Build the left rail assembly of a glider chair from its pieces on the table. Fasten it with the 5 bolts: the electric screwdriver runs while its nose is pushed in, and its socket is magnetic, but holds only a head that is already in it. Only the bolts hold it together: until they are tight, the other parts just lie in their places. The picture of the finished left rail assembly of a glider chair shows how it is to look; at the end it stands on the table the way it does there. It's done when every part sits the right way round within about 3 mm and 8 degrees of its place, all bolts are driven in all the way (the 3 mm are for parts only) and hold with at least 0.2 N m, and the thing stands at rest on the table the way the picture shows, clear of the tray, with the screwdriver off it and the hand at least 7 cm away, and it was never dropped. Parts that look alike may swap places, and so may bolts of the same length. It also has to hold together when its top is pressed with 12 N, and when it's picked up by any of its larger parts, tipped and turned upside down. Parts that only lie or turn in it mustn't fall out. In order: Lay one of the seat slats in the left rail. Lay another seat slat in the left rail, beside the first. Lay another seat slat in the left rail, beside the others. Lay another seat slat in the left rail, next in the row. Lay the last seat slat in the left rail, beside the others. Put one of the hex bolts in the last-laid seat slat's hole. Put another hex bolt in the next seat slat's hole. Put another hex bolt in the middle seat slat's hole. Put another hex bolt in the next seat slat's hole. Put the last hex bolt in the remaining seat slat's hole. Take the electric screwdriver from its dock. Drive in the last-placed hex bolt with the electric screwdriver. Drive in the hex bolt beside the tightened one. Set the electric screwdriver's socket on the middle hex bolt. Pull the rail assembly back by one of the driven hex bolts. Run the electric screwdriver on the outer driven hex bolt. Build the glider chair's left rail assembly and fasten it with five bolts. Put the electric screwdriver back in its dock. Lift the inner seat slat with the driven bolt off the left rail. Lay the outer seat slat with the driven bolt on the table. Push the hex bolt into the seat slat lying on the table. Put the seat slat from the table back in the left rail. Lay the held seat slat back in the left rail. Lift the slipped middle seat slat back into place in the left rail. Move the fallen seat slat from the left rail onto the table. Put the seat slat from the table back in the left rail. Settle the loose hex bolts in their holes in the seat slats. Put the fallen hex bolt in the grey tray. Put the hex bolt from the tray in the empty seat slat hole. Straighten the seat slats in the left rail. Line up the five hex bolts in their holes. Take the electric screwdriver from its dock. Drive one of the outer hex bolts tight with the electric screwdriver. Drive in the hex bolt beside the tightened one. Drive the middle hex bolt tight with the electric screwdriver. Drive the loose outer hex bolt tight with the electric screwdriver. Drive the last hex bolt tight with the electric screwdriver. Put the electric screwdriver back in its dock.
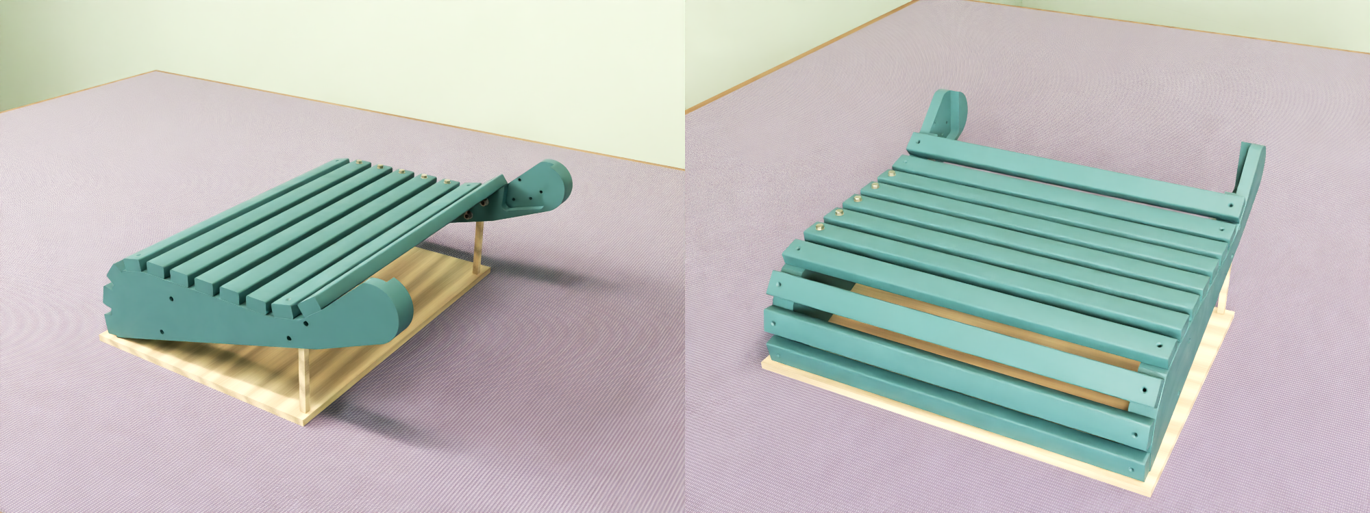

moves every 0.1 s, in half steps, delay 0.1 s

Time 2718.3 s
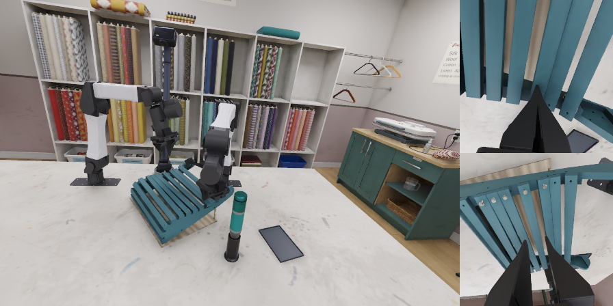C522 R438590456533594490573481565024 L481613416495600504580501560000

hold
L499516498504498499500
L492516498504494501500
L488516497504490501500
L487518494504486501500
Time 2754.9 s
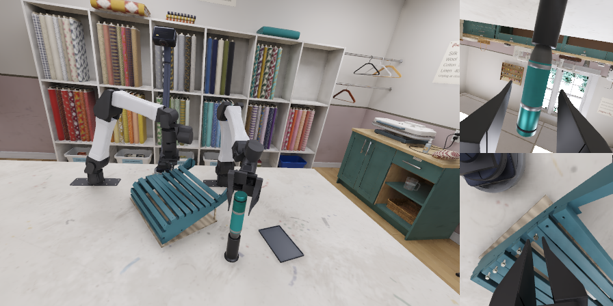C522 R440609468504600506599495516016 L512600386477527406597495475062

hold
hold
R504510501501500502484
hold
hold
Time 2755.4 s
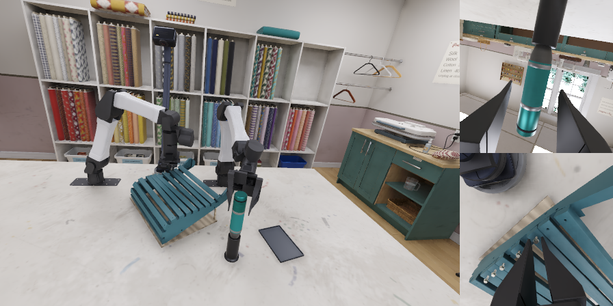C522 R440611468502600506599497516006 L512600386477527406597495475062

hold
hold
hold
hold
hold
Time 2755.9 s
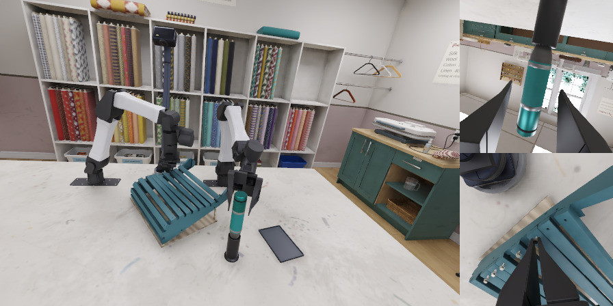C522 R440611468502600507599497516006 L512600386477527406597495475062

hold
hold
hold
hold
hold
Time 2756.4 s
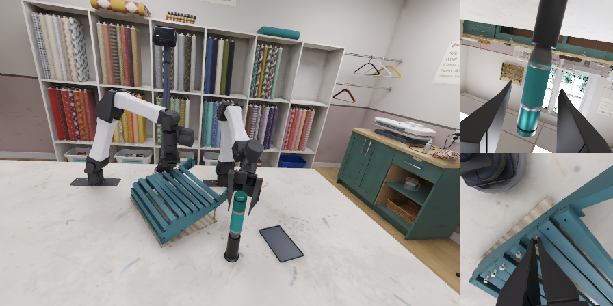C522 R440611468502600507599497516006 L512600386477527406597495475062

hold
hold
hold
hold
hold
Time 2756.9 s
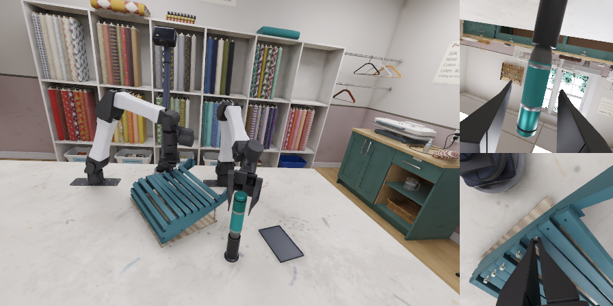C522 R440611468502600507599497516006 L512600386477527406597495475062

hold
hold
hold
hold
hold
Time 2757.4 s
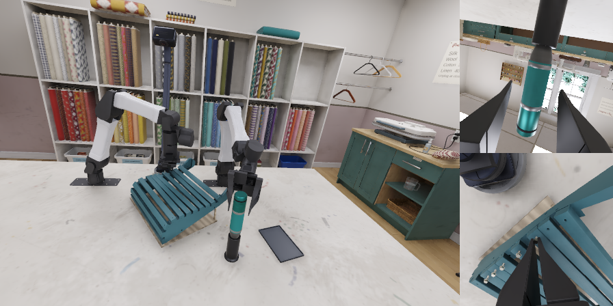C522 R440611468502600507599497516006 L512600386477527406597495475062

hold
hold
hold
hold
hold
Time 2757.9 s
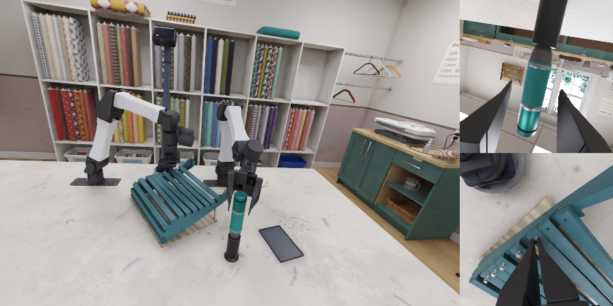C522 R440611468502600507599497516006 L512600386477527406597495475062

hold
hold
hold
hold
hold
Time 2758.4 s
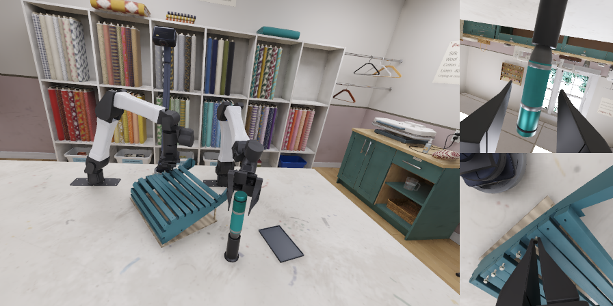C522 R440611468502600507599497516006 L512600386477527406597495475062

hold
hold
R504508501
R504494501499500498500
R502482501500500494500
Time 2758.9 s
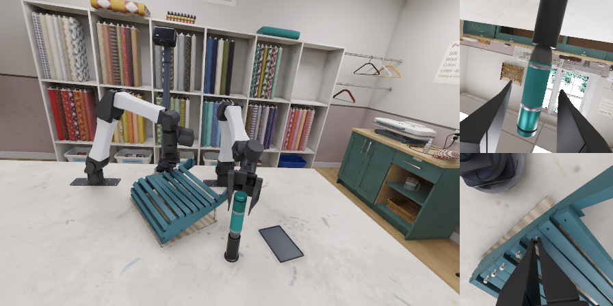C522 R440611468502600507599497516006 L512600386477527406597495475062

R502476501498500491500
R502474501
R502472501
hold
R502476501498500491500
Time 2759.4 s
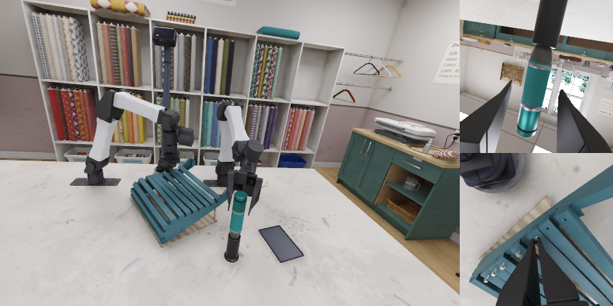C522 R440610468503600506599496516006 L512600386477527406597495475062

hold
hold
hold
hold
hold
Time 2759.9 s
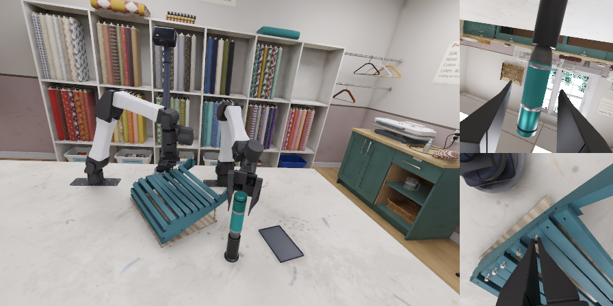C522 R440610468504600506599495516006 L512600386477527406597495475062

hold
hold
hold
hold
hold
hold
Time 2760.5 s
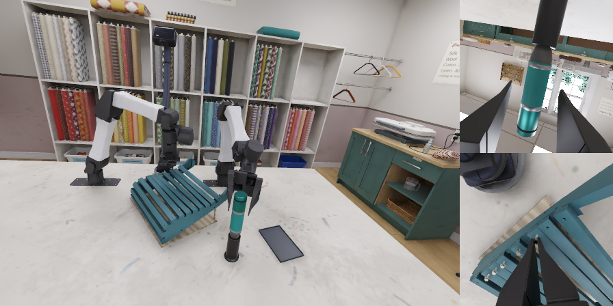C522 R440610468504600506599495516006 L512600386477527406597495475062

hold
hold
hold
hold
hold
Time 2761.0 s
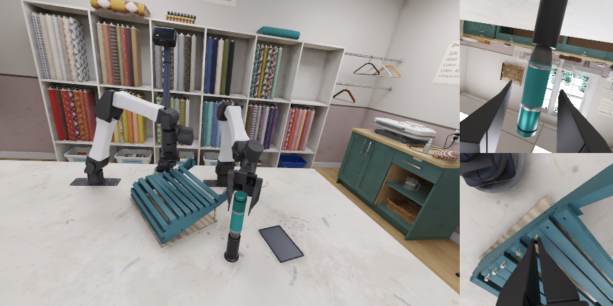C522 R440610468504600506599495516006 L512600386477527406597495475062

L494506498
hold
hold
hold
hold
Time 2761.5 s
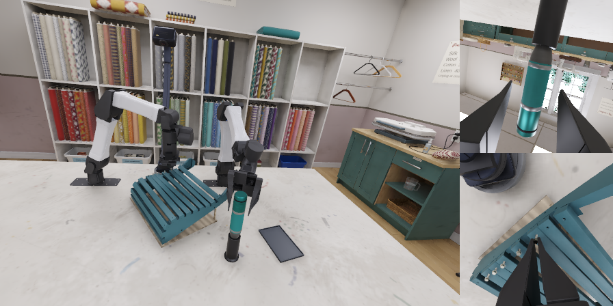C522 R440610468504600506599495516006 L512600386477527406597495475062

hold
hold
hold
hold
hold
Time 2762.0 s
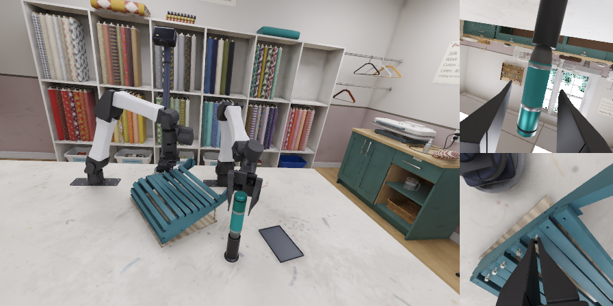C522 R440610468504600506599495516006 L512600386477527406597495475062

hold
hold
hold
hold
hold
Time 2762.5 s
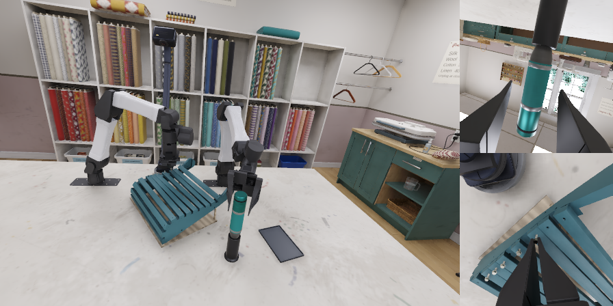C522 R440610468504600506599495516006 L512600386477527406597495475062

hold
hold
hold
R501488498497498495500
R499496496496494499500
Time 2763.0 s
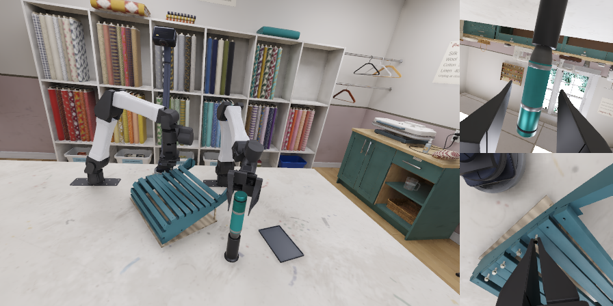C522 R440610468504600506599495516006 L512600386477527406597495475062

R498500493496492499500
R498500491494490498500
R497500491494488498500
R496500493494488498500
hold
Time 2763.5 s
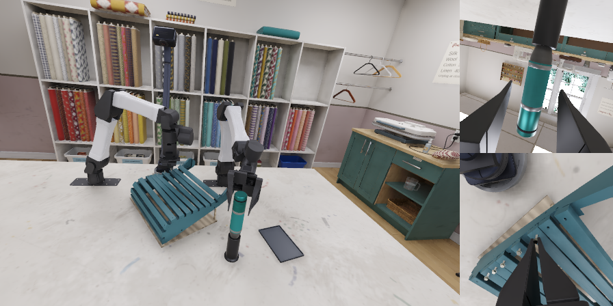C522 R440610468504600506598495518006 L512600386477527406597495475062

R498500493
hold
R500498494496494499500
hold
hold
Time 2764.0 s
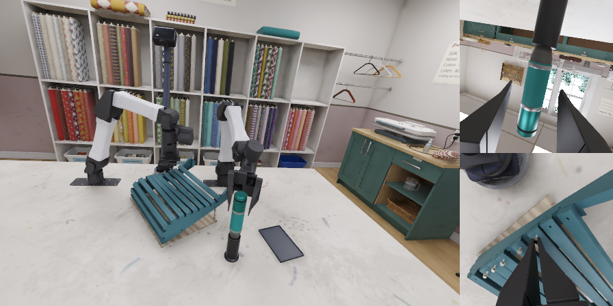C522 R440610467503600505598496521006 L512600386477527406597495475062

hold
hold
hold
hold
hold
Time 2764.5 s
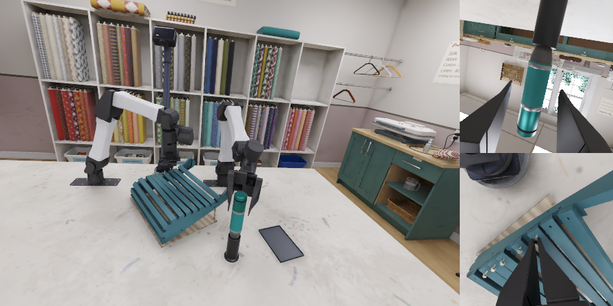C522 R439610467503600505598496522006 L512600386477527406597495475062

R501498496
hold
hold
hold
hold
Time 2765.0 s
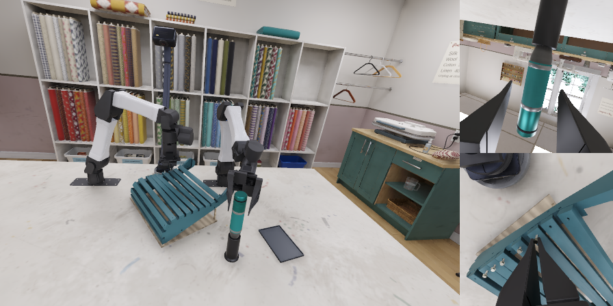C522 R439610467503600505597496522006 L512600386477527406597495475062

hold
hold
hold
hold
hold
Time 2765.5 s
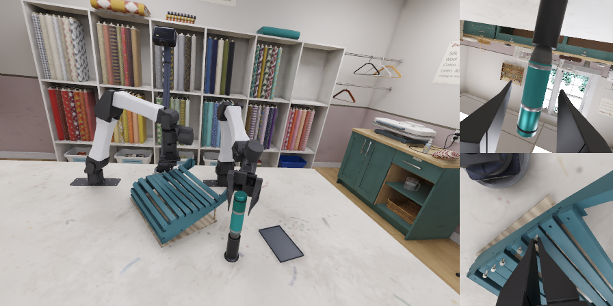C522 R439610467503600505597496522006 L512600386477527406597495475062

hold
hold
hold
hold
hold
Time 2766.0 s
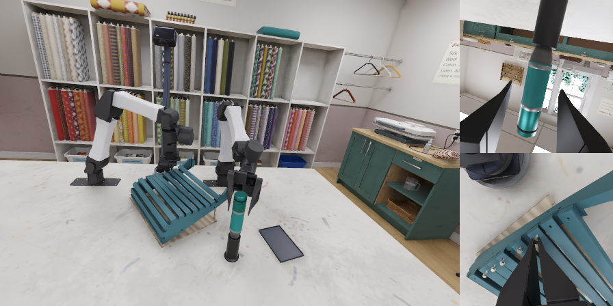C522 R439610467503600505597496522006 L512600386477527406597495475062

hold
hold
hold
hold
hold
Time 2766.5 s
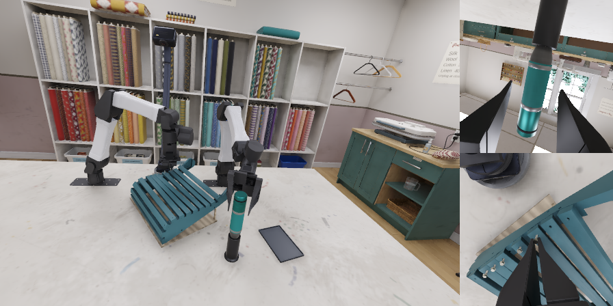C522 R439610467503600505597495522006 L512600386477527406597495475062

hold
hold
hold
hold
hold
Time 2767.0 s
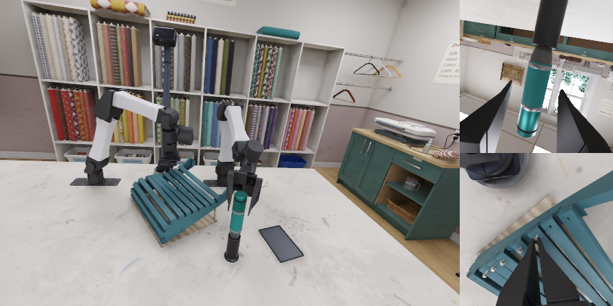C522 R440610467503600505597495522006 L512600386477527406597495475062

hold
hold
hold
hold
hold
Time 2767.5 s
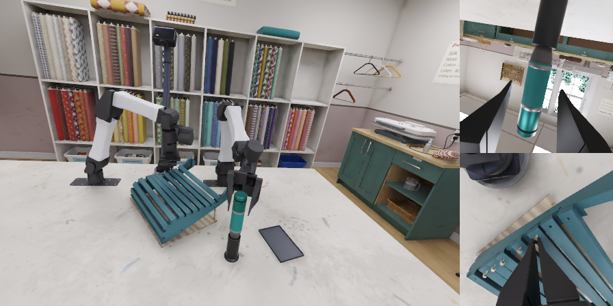C522 R440610467503600505597495522006 L512600386477527406597495475062

hold
hold
hold
hold
R500498494496496499500
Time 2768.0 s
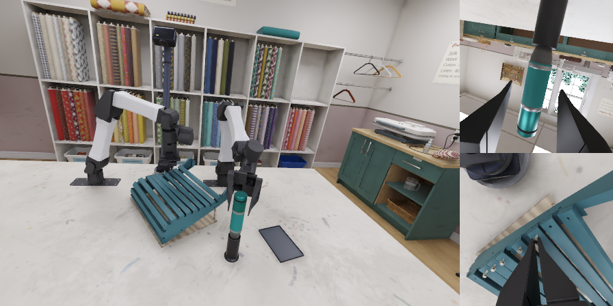C522 R440610467504600505597495522006 L512600386477527407597495475062

hold
hold
hold
R500500494496496499500
hold
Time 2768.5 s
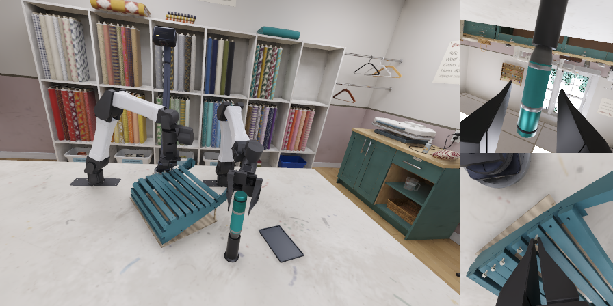C522 R439610467503600505597496522006 L512600386477527407597495475062

hold
hold
hold
hold
hold
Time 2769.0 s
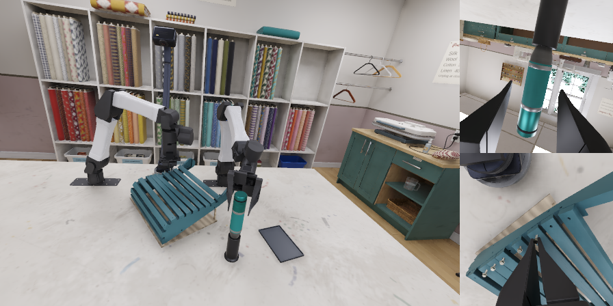C522 R439610467504600505597496523006 L512600386477527407597495475062

hold
hold
hold
hold
hold
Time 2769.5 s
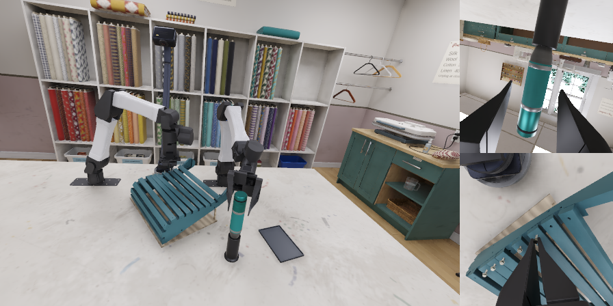C522 R439610467504600505597496523006 L512600386477527407597495475062

hold
hold
hold
hold
hold
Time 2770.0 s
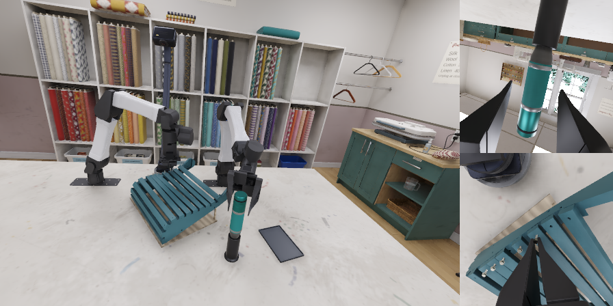C522 R439610467504600505597496523006 L512600386477527407597495475062

hold
hold
hold
hold
hold
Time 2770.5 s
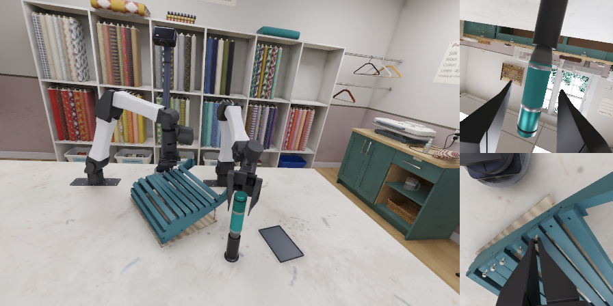C522 R439610467504600505597496523006 L512600386477527407597495475062

hold
hold
hold
hold
hold
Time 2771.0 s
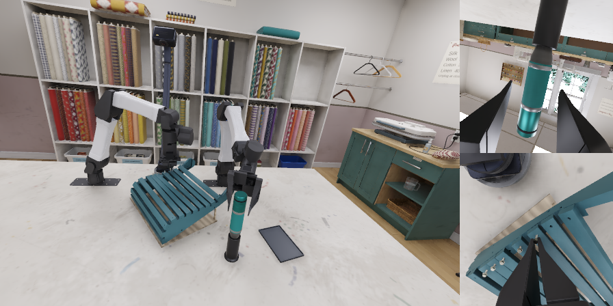C522 R439610467504600505597496523006 L512600386477527407597495475062

hold
hold
hold
hold
hold
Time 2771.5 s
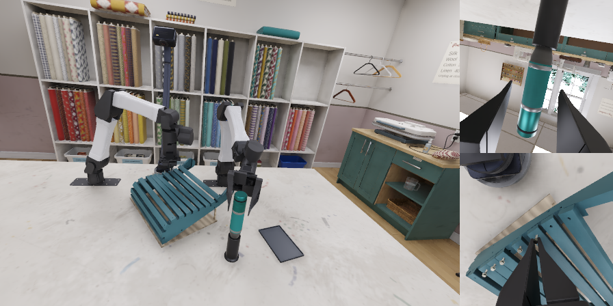C522 R439610467504600505597496523006 L512600386477527407597495475062

hold
R501498496
R501498498498496499500
R500498500501496498500
hold
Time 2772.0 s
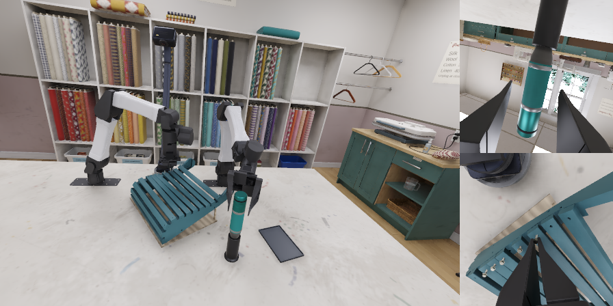C522 R439610467504600505597496523006 L512600386477527407597495475062

hold
R502498501
hold
hold
hold
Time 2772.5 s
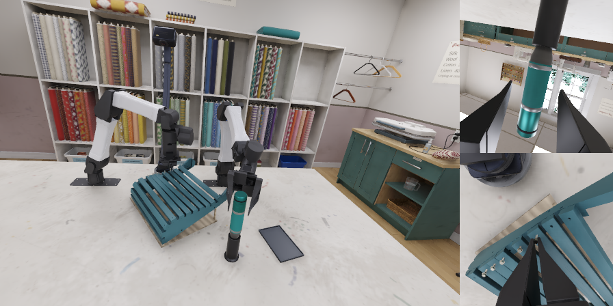C522 R439610467504600505597495524006 L512600386477527407597495475062

hold
hold
hold
hold
hold
